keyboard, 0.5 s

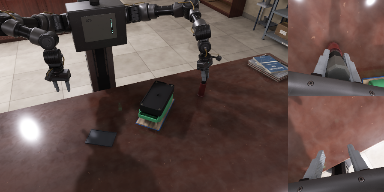R -451 741 947, 0 100 0, -100 0 -2, 50. L 385 779 1113, 18 97 -16, -65 -1 -76, 29. Base. Camera 922, 0 64 77, 100 0 0

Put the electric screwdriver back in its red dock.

L> f6 x29
